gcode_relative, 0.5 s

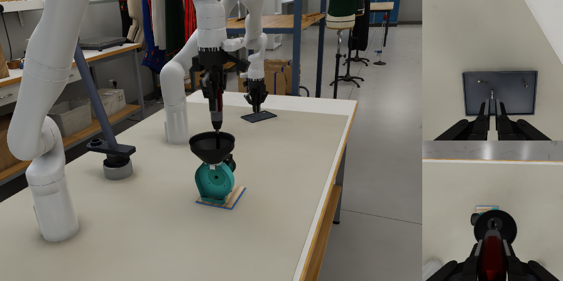R 420 -44 317, 0 1 -100, 2 -100 -1, 30. L 286 688 55, 0 0 -100, 60 80 0, 8. Camera 821 -890 605, -41 82 -39, 90 42 -6

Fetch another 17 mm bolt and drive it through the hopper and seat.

T1 G91 G1 X4.2 Y2.1 Z0.0 A0.0 B0.0 C0.0 S0.1
T2 G91 G1 X0.0 Y0.0 Z0.0 A0.0 B0.0 C0.0 S9.0
